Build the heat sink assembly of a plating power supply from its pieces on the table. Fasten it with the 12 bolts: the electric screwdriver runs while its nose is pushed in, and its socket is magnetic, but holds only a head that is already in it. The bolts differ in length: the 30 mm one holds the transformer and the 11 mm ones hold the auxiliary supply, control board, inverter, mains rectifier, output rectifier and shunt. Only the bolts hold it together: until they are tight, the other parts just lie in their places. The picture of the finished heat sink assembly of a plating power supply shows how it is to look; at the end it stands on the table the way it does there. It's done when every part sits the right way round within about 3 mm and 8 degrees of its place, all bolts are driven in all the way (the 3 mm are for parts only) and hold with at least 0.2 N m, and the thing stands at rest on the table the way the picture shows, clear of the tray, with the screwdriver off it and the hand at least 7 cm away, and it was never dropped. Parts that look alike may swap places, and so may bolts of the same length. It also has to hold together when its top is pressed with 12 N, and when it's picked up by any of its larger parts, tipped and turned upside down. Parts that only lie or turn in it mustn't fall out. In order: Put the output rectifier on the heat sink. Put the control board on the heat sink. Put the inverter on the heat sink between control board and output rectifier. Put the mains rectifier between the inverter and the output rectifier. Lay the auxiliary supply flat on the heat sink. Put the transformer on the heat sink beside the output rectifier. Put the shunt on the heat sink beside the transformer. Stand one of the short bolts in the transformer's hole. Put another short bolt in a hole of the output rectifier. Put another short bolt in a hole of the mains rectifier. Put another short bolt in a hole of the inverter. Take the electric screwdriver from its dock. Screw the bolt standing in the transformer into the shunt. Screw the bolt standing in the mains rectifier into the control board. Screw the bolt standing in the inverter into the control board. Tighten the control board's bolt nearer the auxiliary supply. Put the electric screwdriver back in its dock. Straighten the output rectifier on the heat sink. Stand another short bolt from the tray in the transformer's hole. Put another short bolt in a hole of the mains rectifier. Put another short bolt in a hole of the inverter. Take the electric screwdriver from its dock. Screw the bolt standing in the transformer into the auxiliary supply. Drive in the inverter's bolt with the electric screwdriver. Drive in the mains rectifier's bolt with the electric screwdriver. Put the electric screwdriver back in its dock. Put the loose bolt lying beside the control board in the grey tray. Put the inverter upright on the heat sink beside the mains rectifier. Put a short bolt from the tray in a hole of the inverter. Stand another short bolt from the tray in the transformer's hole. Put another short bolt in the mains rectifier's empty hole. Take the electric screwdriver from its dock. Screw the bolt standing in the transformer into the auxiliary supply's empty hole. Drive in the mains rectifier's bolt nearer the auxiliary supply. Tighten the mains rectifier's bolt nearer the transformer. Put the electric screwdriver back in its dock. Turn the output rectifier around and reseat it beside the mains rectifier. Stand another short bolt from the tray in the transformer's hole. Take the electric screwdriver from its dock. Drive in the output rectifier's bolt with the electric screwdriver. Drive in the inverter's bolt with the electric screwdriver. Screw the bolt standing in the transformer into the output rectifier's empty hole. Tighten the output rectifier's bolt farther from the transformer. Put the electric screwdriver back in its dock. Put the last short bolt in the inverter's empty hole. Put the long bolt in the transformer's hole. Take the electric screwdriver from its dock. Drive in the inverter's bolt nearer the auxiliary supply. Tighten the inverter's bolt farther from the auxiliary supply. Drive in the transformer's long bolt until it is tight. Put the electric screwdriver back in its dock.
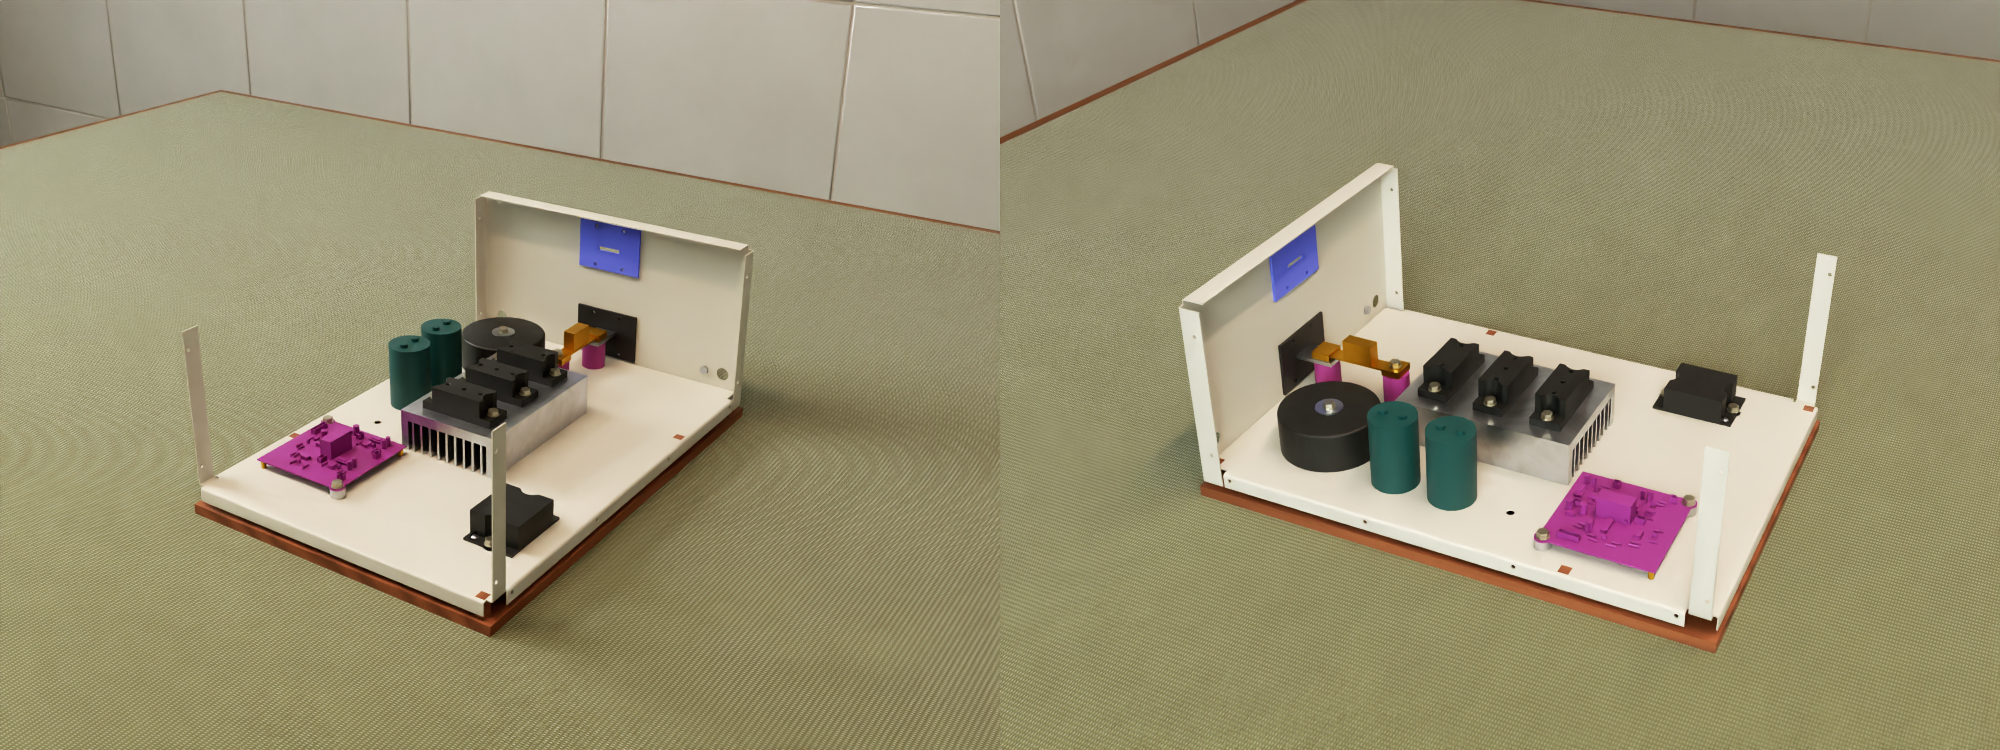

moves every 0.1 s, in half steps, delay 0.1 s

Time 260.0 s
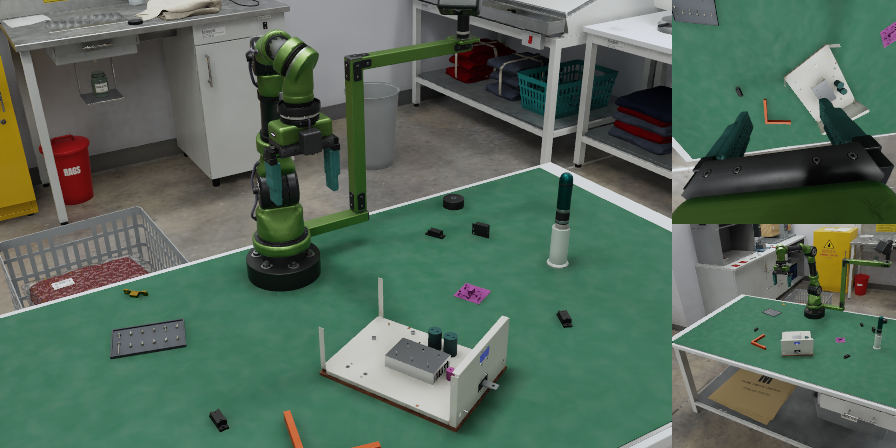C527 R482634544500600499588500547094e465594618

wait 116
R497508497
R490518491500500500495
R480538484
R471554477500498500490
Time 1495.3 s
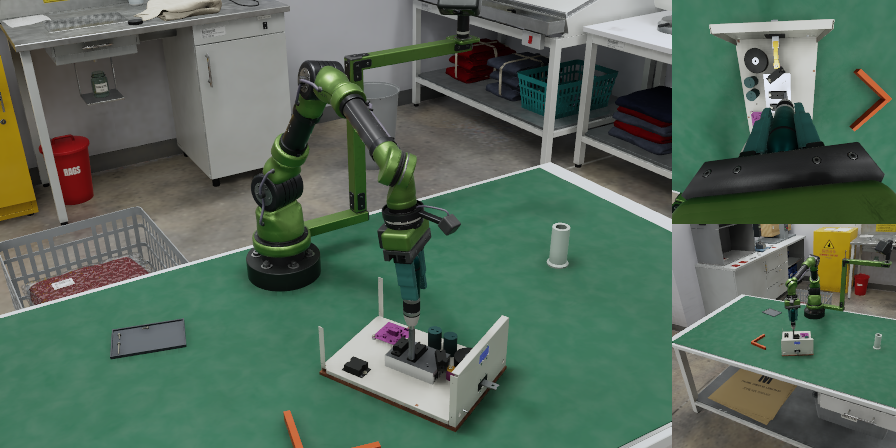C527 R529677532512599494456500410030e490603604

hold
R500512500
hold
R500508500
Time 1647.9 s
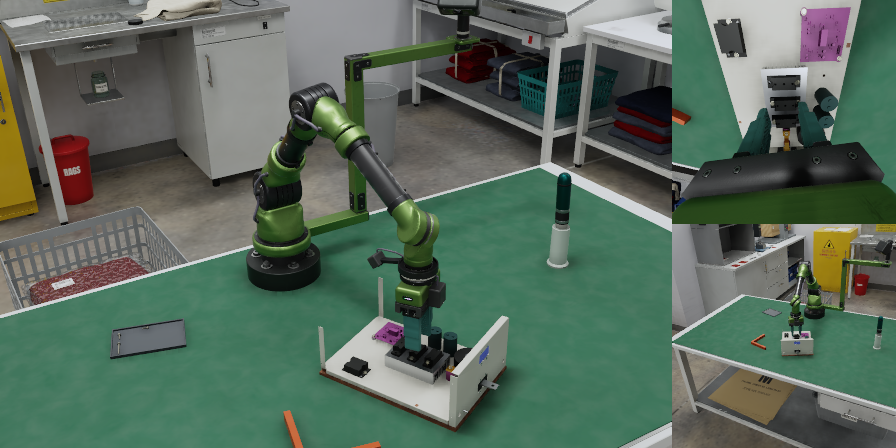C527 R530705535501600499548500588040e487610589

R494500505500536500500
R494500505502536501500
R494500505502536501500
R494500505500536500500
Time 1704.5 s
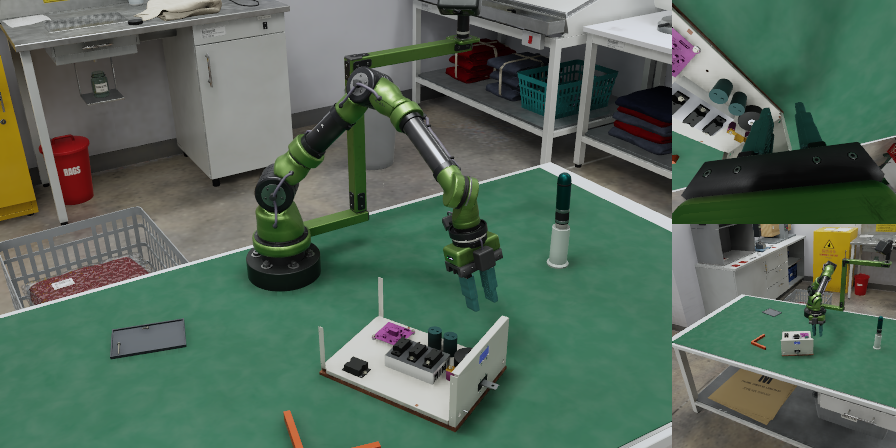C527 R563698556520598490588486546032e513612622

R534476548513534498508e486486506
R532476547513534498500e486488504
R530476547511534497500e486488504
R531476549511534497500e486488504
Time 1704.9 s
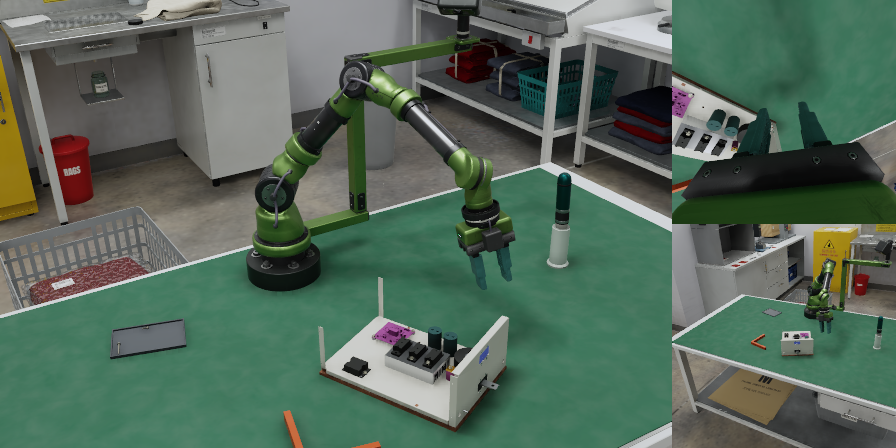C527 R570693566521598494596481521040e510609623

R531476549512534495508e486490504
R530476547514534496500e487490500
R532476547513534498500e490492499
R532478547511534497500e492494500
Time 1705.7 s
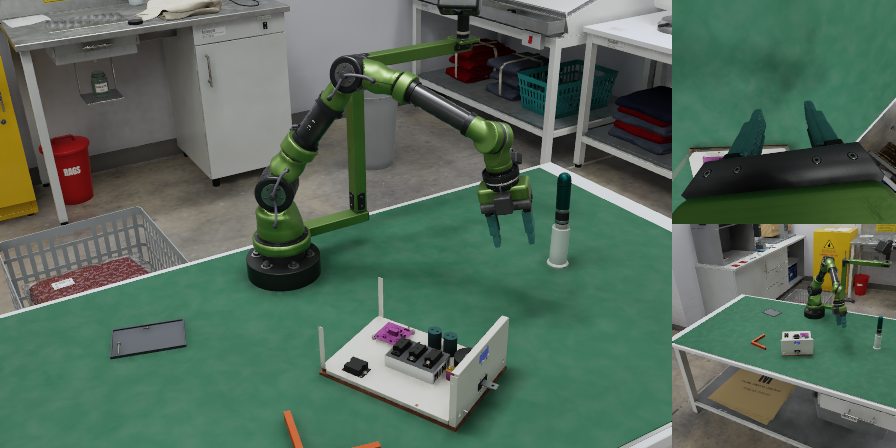C527 R583683587524597500592477469055e505606624

R532476547511534497504e498500499
R533474550512534495500e498498499
R533474550512534495500e500500500
R532474547511534497500
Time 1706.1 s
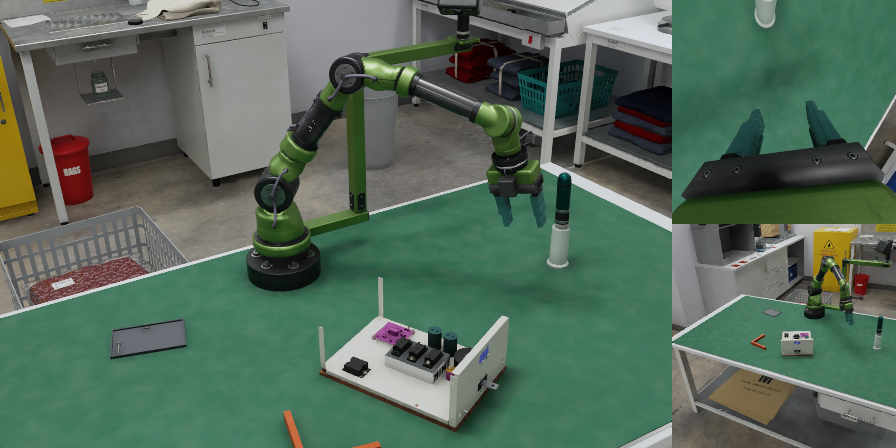C527 R590678598527596503581479445059e504606624

R532476547511532497500e505504504
R531478551513532498500e505504497
R529478548514534496500
R532478547512534495500e509506505
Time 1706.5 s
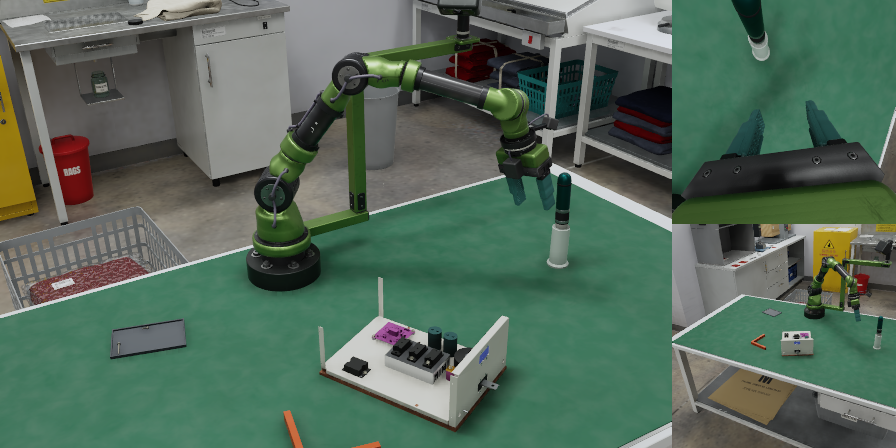C527 R597672608529595504564483425059e506606624

R532478547511534497500e510508501
R532476547511534497500
R532476547512534495500e515510507
R532476547511534497500e515512500
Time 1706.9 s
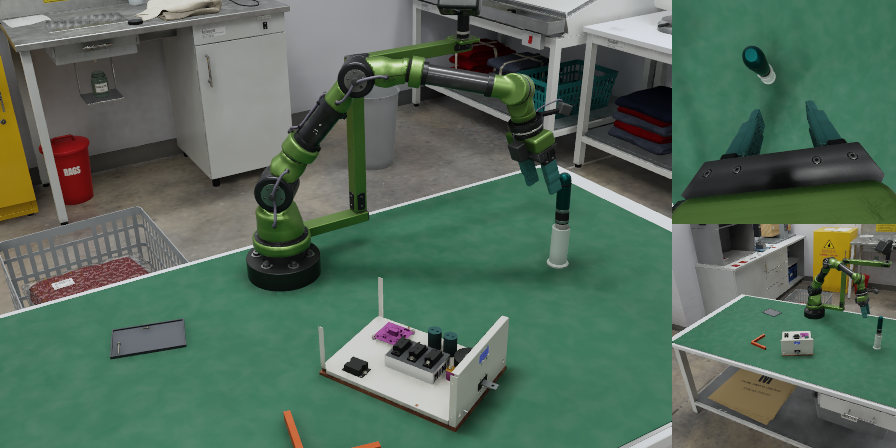C527 R604667618533594505543489410059e508608626

R529478542511532497500
R526480539511530497500e517512507
R521484534509526497500
R516490524507518498500
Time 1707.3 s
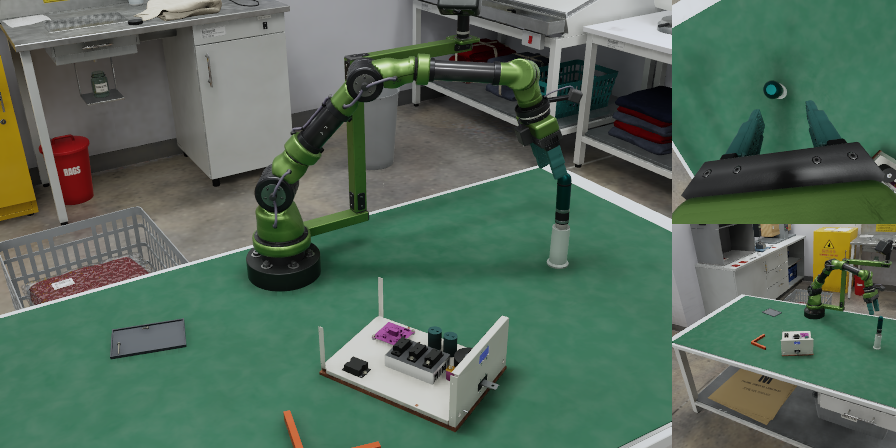C527 R610663627536593504520497402059e511610627

R510494516504510499500
hold
hold
hold
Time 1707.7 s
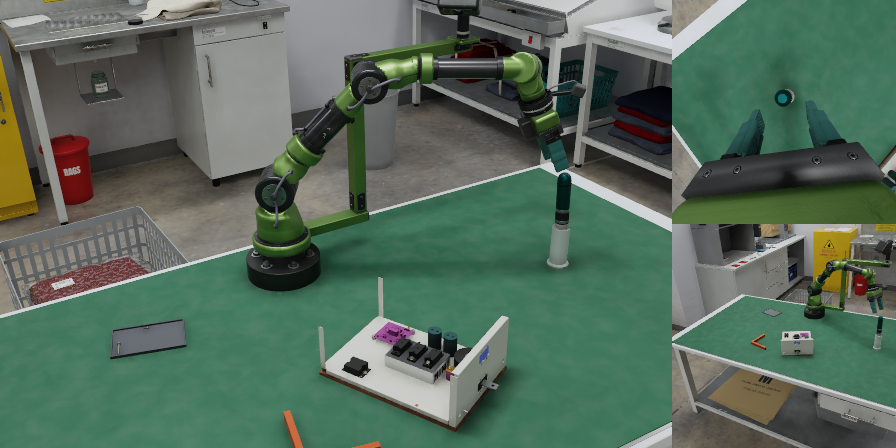C527 R613661631537593504511500401059e513612628

hold
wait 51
R504504501
R508512500499500502500
R512526502498500506500
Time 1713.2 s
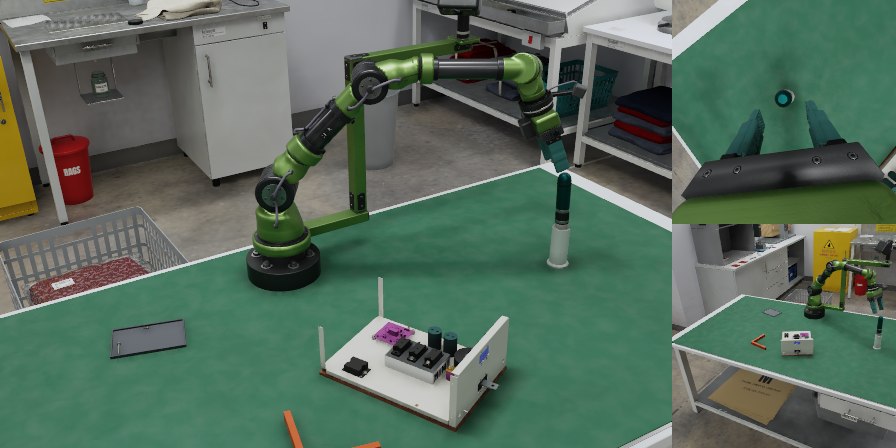C527 R613662631537593504511500401059e513612628

R520542504498500512500e540542491
R524554505500500515491
R525560499500500515500
R520558502498500514485
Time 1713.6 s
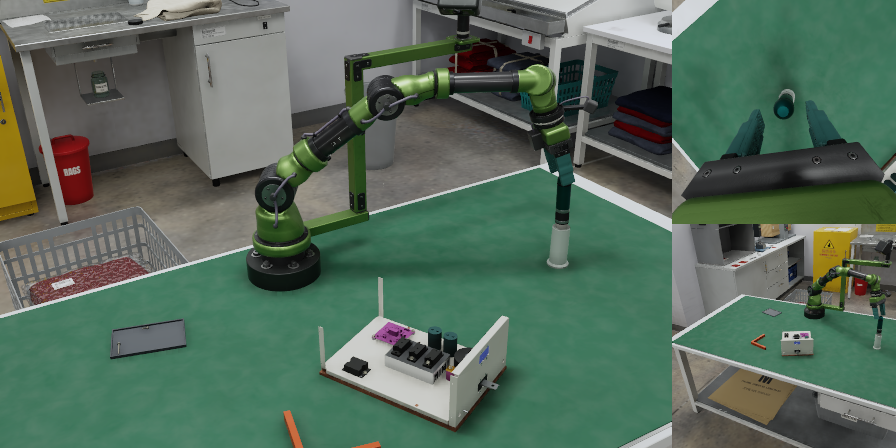C527 R617671632529596504511500401059e521620628

R516556503498500514500
R512550502499500510500
R510542501500500508500
R506530502
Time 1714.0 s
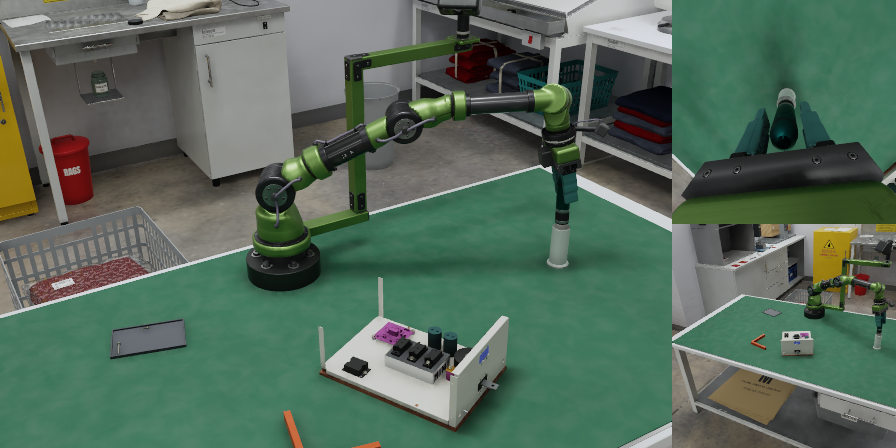C527 R621682632520598503511500401044e531634629

R502520501499500502500
R501508498499500502500
hold
hold
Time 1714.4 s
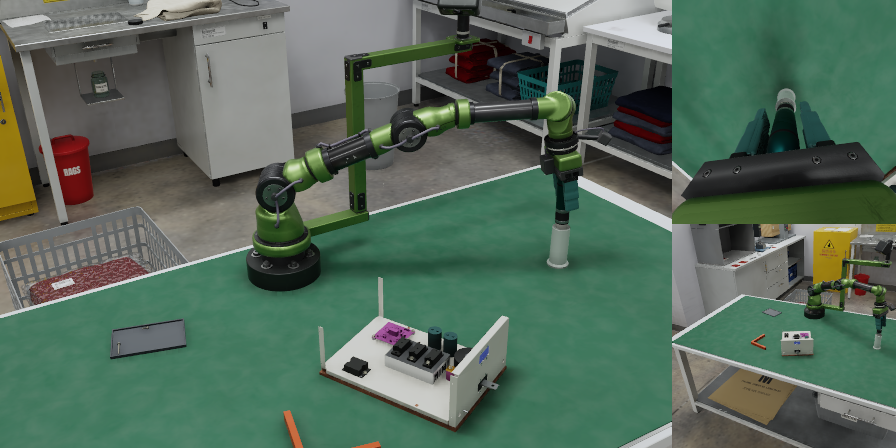C527 R621686632518598502511500401044e533639630

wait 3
R498502499
R496504501
R496502501
hold
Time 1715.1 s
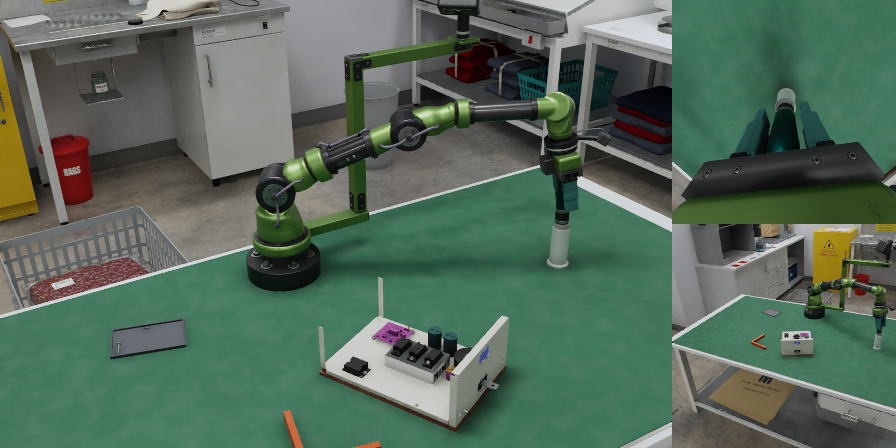C527 R621686632518598502511500401044e533638630

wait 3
R500500500500500500460
R500500500500500500460
R500500500500500500460
R500500500500500500460
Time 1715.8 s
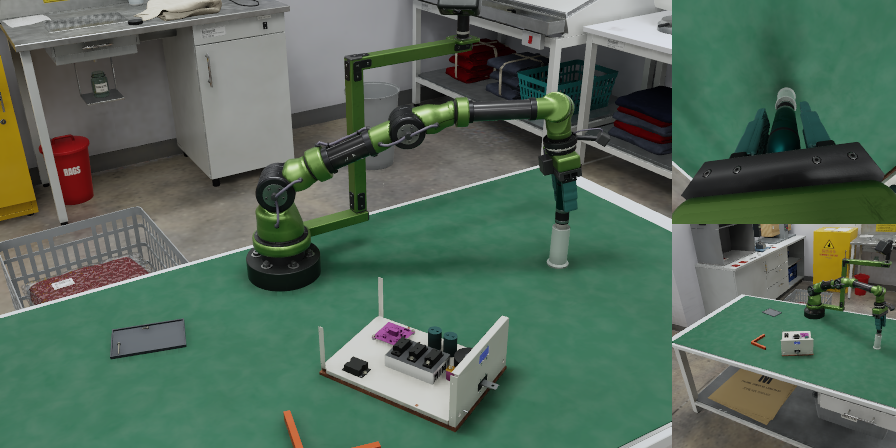C527 R620686632518598502511500401042e532637630

R500500500500500500490
R500500500500500500490
R500500500500500500490
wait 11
R500498500
R499494498501500498500
R497484497
R494470498499500496500
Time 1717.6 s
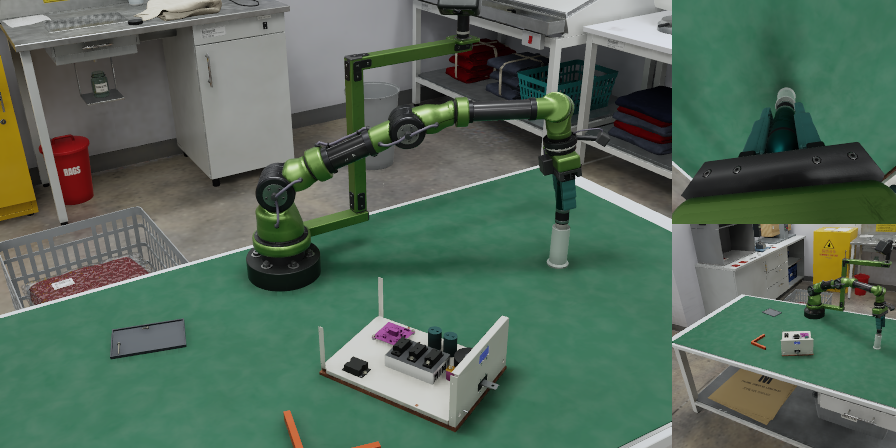C527 R620686632518598502511500401031e532636630

R492458500500500492500
R489448501501500490500
R486438498502500486500
R480432498501500484500
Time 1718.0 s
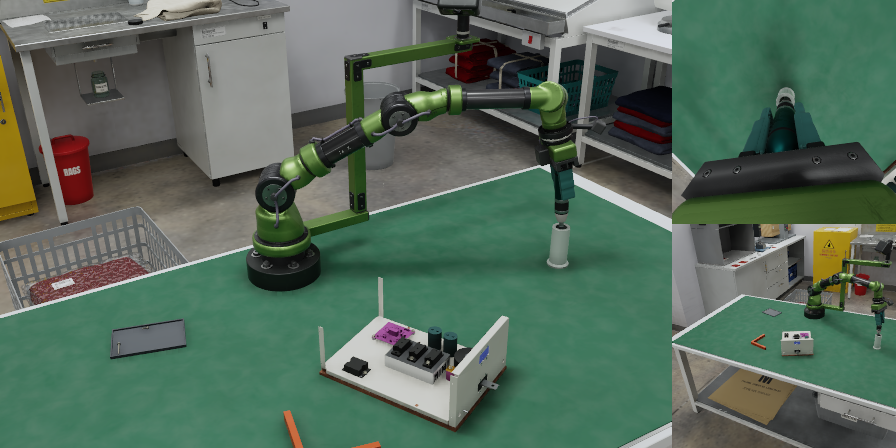C527 R619678632523597503511500401031e527628629

R476432497503500484500
R475438499502500486500
R480454498501500490500
R485472500500500492500e472476489
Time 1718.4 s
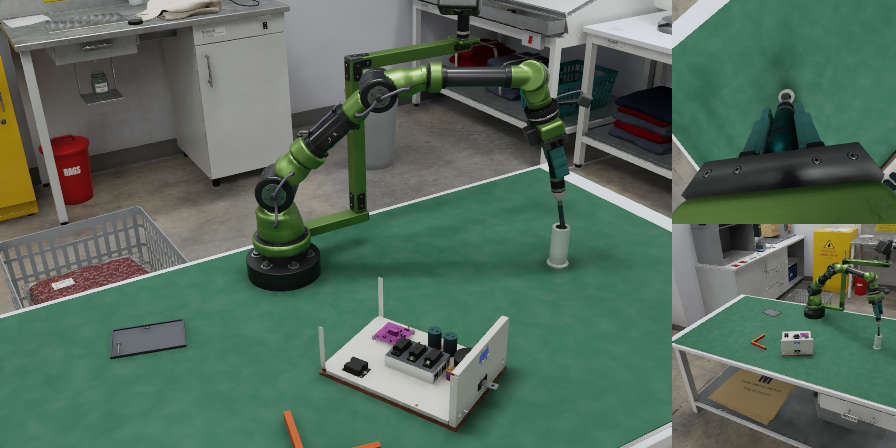C527 R614665631535594504511500401031e516615627

R494488500
hold
hold
hold
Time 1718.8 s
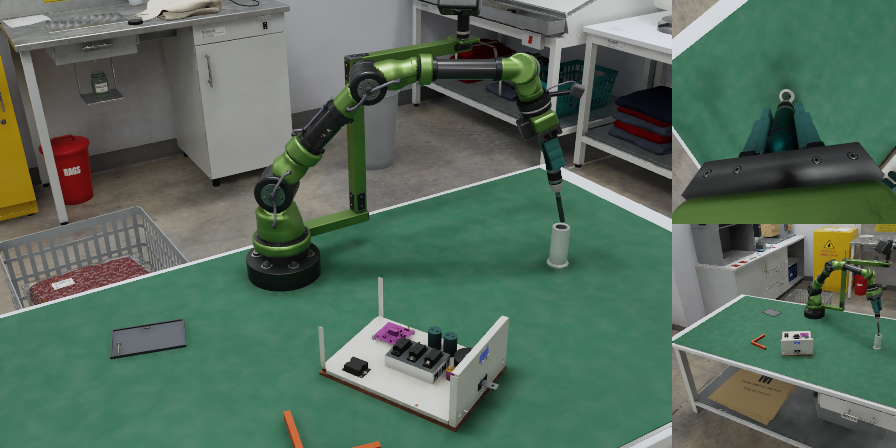C527 R612661631538592504511500401031e512611626

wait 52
R495498494
R486498485500502500500
R472498469501506502500
R455498449501508504500
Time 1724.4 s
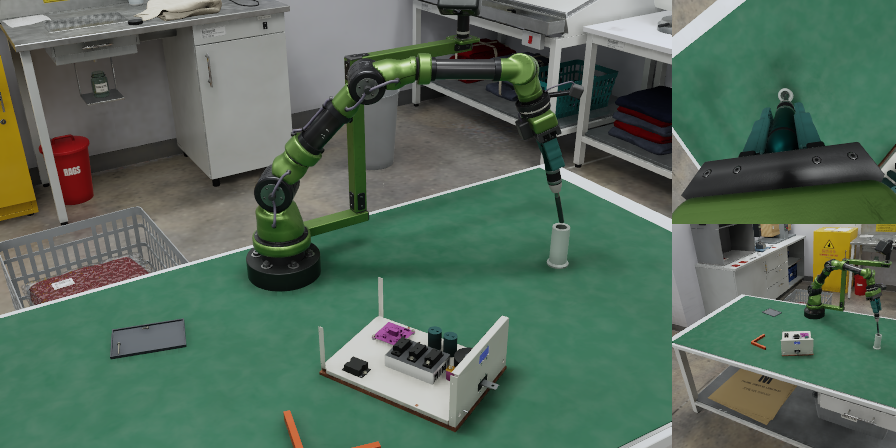C527 R611661630538592504511500401031e511610625

R441498432501510504500
R431500423501512504500
R428502420502514507500
R430502420502514507500
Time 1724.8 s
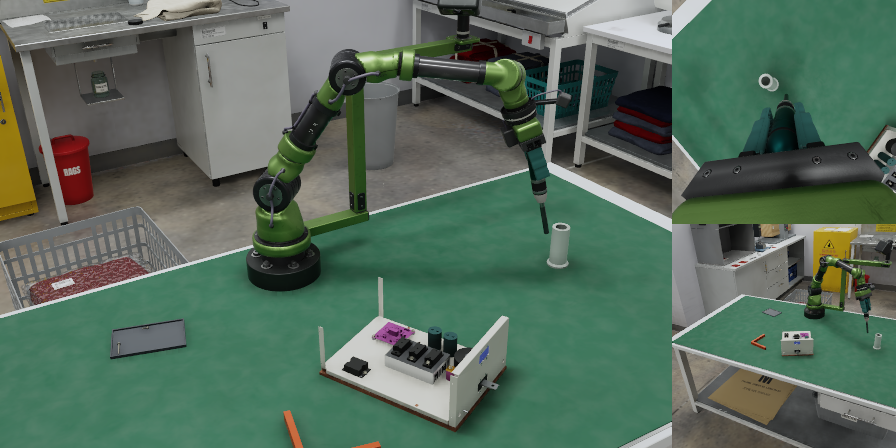C527 R599661616536593502503501400031e501604622

R430502420500514506500
R429504418500514506500
R429504416500512506500
R430504414502512507500
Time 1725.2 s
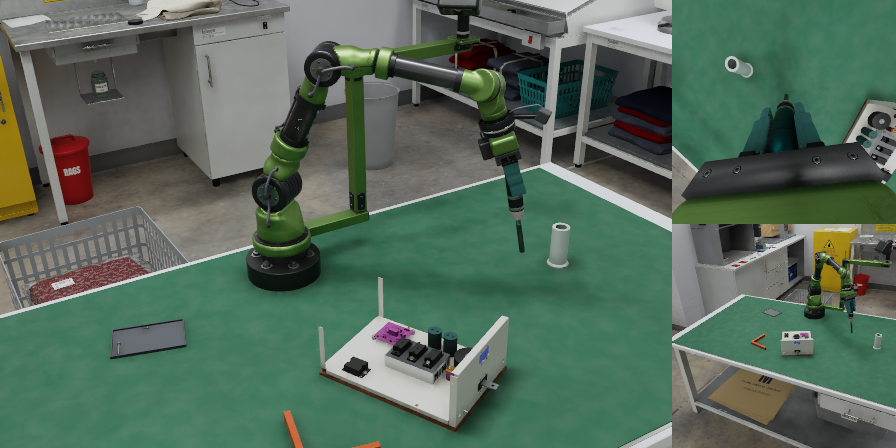C527 R584662599531595499493502400031e491599620

R429502416502514507500
R430502420500514506500
R429502422500514506500
R430502420500514506500
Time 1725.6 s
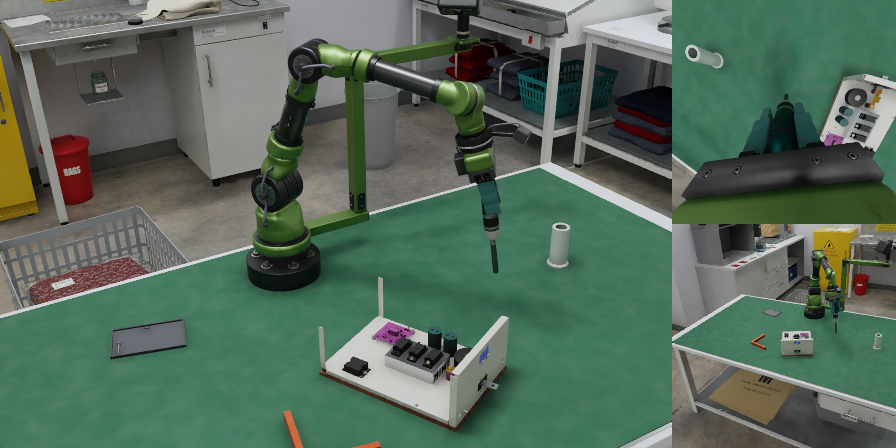C527 R569663581527596497483502401031e485597618

R432502421500514506500
R431502423500512506500
R429502422502512507500
R430504420503514505500
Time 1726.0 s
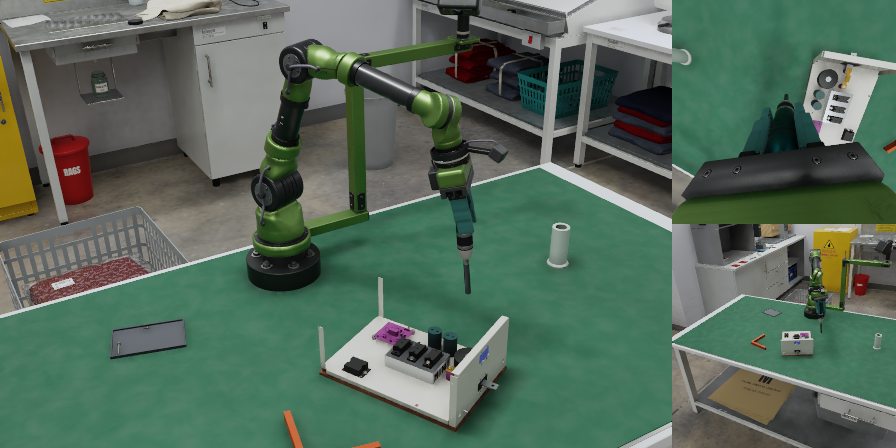C527 R554664564522597496473502404031e481597616

R430504420501514504500
R431504419500514506500
R432504421500514506500
R435504426500512506500
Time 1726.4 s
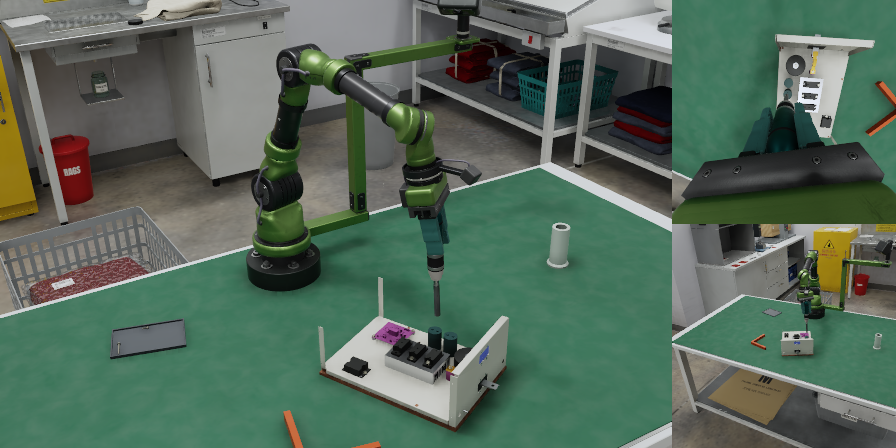C527 R539665547518598495464502407031e480598611

R446502438501510504500
R463500456501506502500
R481498473499504502500
R493498489
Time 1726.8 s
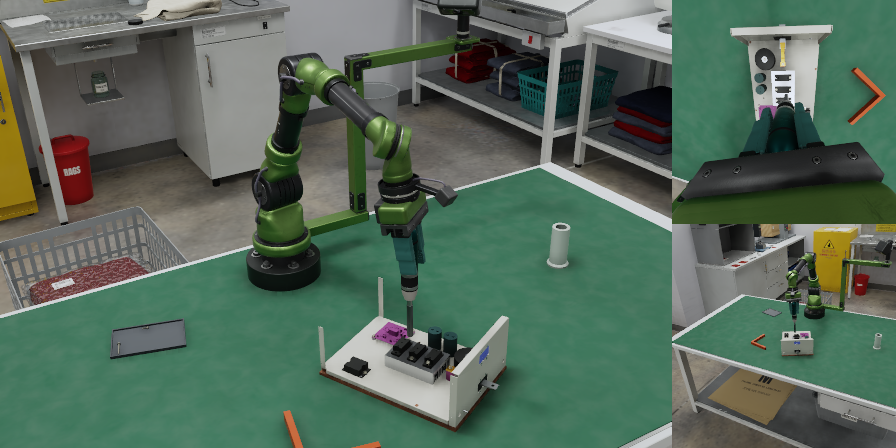C527 R528666534514599495457501410031e481600604

hold
hold
hold
hold
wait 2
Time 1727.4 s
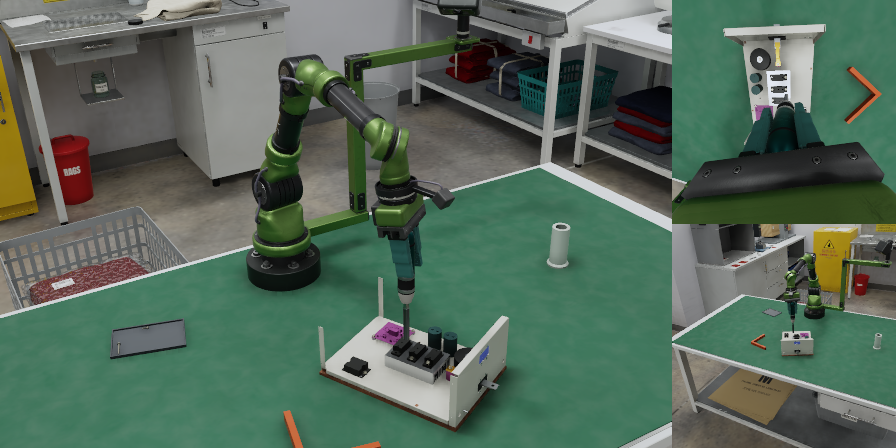C527 R527666533514599494456501410031e481600604

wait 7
R500500500
R502506499
R505514497
R509524497
R512528495
R509522497
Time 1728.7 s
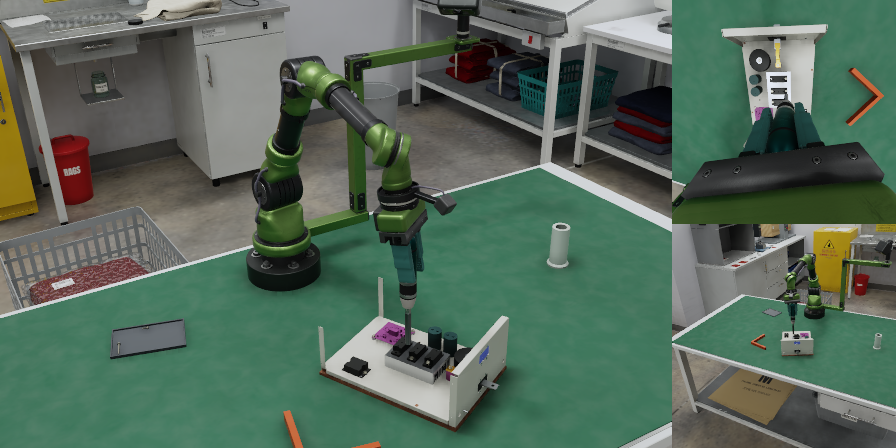C527 R528669532514599494456501410031e482601603

R505514497
hold
hold
hold
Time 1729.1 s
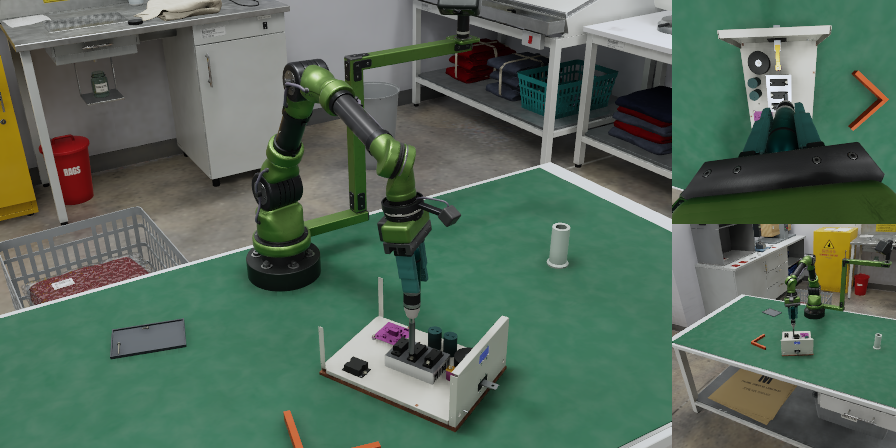C527 R529673532514599494456501410031e483602601

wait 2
R500500500
R500504500
R498508499
R498506499
R500504500
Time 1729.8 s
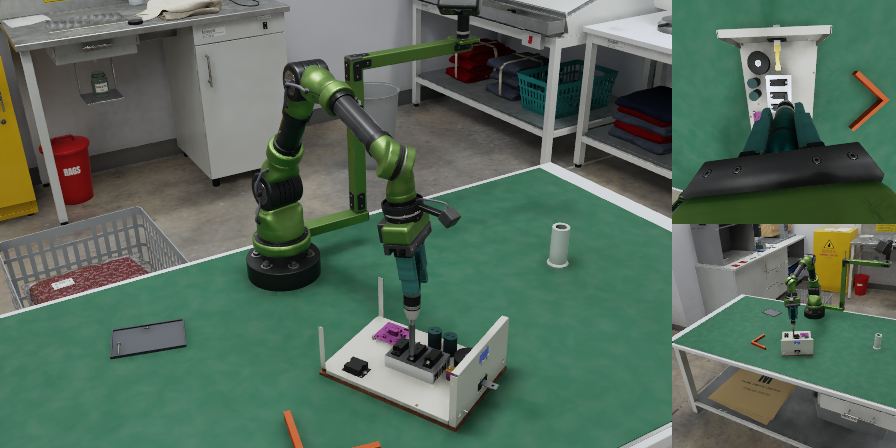C527 R529674531514599494456501410031e483602601

R500504500
R500506500
R500506500
hold
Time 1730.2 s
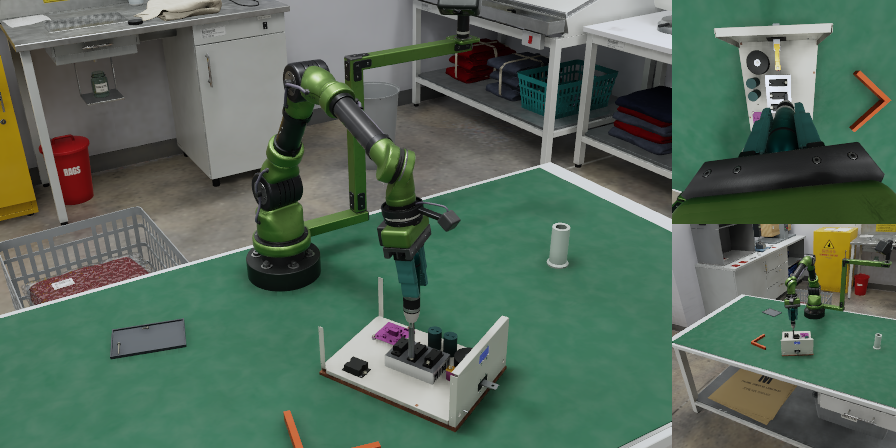C527 R529675531514599494456501410031e483602601

hold
hold
R500502500
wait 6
R498504499
R498506499
R498504499
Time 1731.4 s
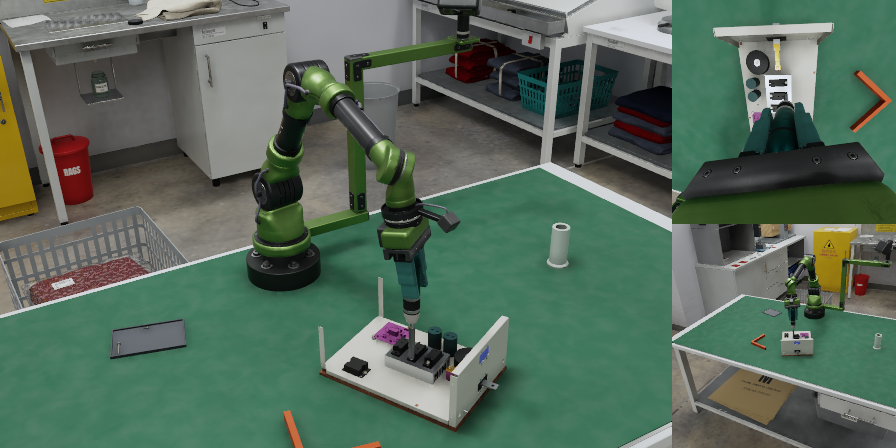C527 R529676531514599494456501410031e483602601

R498502499
hold
R498502499
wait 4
Re511502505
hold
R500508500
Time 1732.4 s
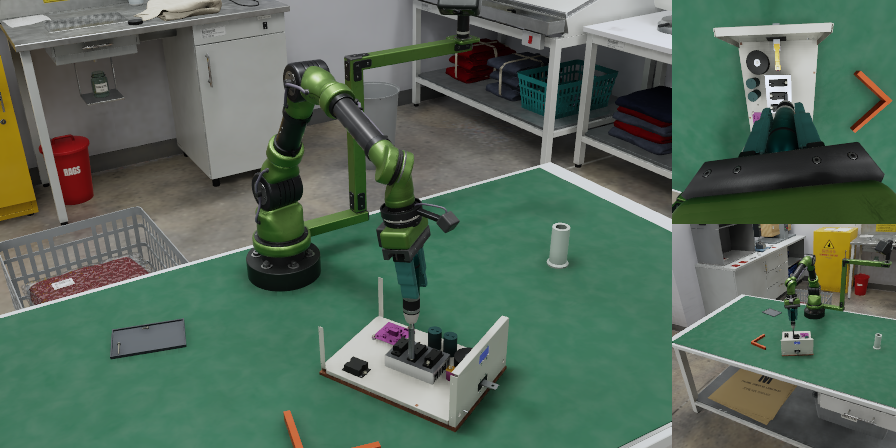C527 R529676531514599494456501410031e484602602

R498514499
R498514499
R498514499
R498514499
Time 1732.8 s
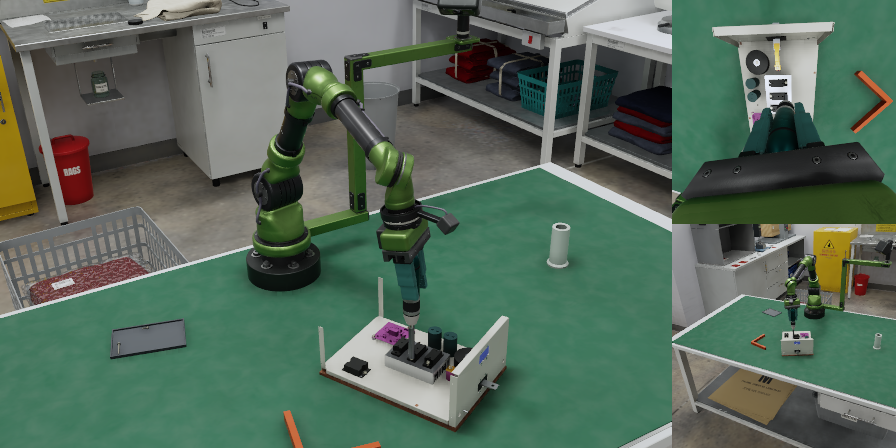C527 R529676531514599494456501410031e485602602

R500514500
R500514500
hold
hold
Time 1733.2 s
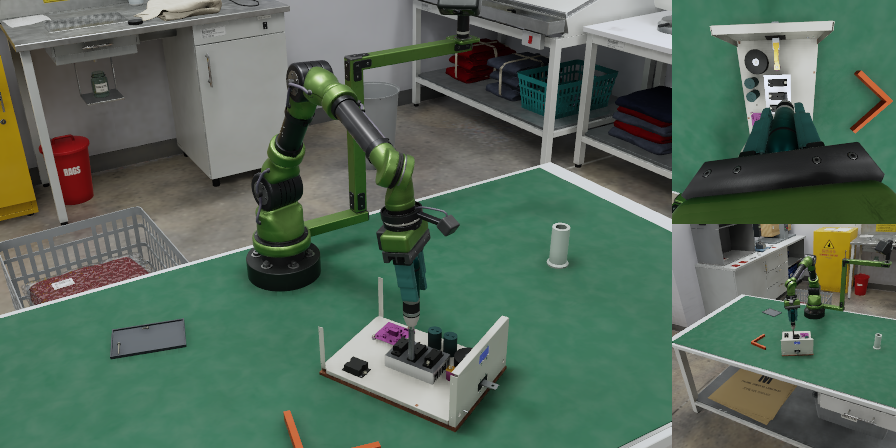C527 R529677531514599494456501410030e485602602

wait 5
Re508502502
hold
hold
hold
